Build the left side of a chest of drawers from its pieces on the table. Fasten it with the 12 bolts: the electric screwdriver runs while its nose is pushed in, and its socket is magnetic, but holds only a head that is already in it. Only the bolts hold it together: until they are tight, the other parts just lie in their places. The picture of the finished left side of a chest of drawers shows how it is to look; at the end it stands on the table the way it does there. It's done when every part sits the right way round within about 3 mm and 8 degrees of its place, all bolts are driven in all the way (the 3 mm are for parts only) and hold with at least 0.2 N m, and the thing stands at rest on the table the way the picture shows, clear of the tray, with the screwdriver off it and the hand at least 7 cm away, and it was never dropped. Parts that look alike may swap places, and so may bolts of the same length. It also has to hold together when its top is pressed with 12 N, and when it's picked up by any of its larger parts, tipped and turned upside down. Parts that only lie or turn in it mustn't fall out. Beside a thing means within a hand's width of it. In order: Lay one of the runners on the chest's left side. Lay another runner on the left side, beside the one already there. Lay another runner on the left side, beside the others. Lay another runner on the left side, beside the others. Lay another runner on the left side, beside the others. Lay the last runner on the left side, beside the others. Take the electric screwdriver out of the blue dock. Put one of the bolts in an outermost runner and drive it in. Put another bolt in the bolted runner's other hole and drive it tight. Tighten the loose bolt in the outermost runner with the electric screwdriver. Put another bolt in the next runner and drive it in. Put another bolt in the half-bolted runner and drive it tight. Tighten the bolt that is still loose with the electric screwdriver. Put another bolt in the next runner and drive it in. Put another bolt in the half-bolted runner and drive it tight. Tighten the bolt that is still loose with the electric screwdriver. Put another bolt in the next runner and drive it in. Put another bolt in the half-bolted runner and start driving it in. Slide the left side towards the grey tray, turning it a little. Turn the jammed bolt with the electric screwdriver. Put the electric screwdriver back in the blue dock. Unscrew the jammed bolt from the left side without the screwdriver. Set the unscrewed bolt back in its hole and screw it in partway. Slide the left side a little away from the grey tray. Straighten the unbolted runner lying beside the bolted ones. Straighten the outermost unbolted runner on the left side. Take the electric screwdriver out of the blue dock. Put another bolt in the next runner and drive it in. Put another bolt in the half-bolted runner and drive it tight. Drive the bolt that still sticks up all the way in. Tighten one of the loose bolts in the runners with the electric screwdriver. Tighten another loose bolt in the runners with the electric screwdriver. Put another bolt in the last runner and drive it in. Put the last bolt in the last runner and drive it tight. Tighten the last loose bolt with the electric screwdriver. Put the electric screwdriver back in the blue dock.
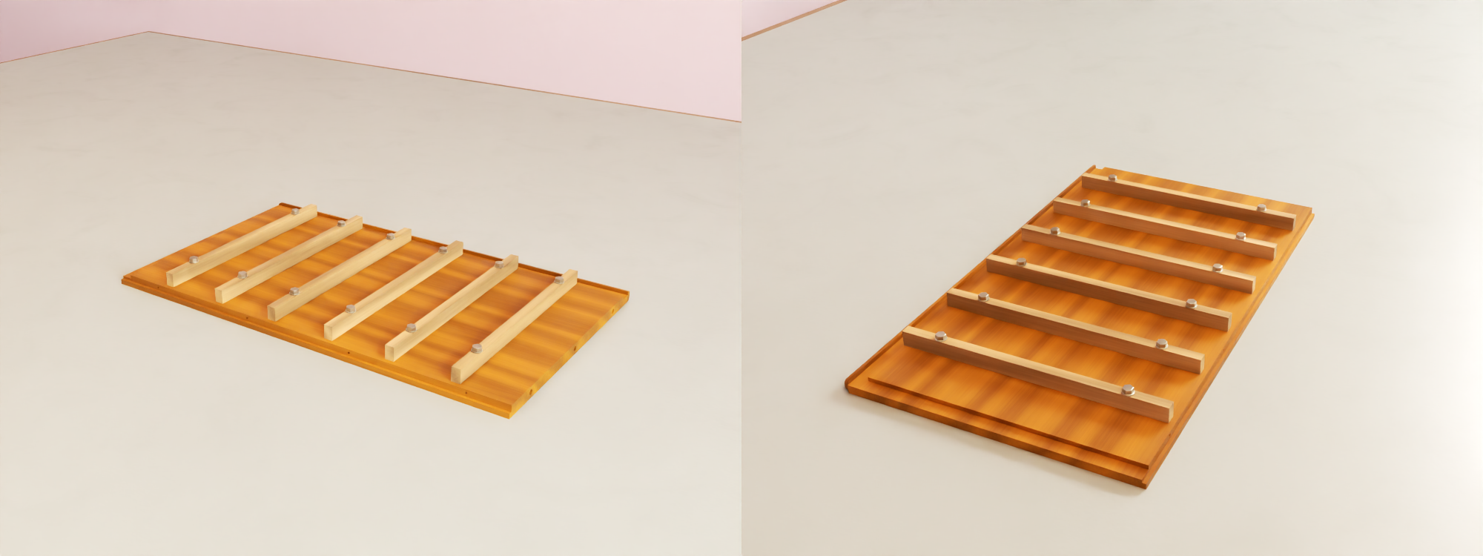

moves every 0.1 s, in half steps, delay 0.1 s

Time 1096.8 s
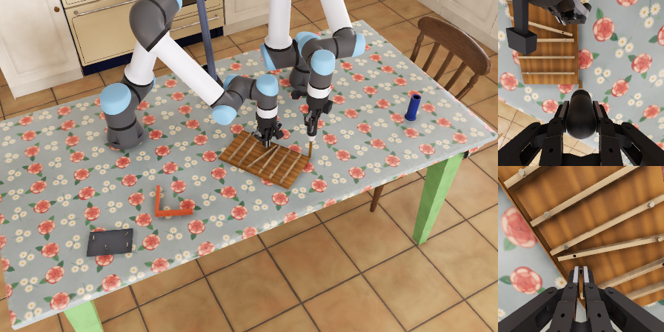C547 R512839596500600501415501447004 L553805583496600503552500585035

hold
hold
hold
hold
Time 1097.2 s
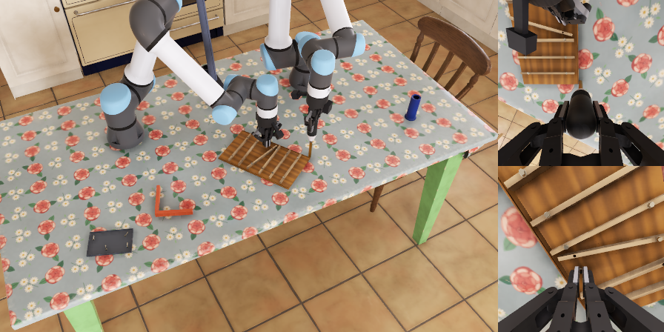C547 R512839596500600501415501447004 L553805583496600503552500585035

hold
hold
hold
R500500500500498500500
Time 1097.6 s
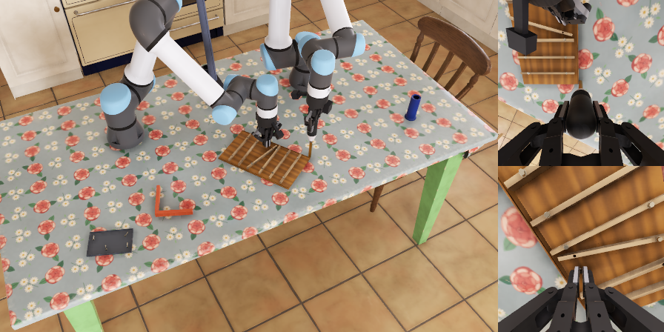C547 R512839596500600501415501447004 L553805583496600503552500585035

R500500500500494500500
R500500500500492500500
R500500500500492500500
R500500500500494500500
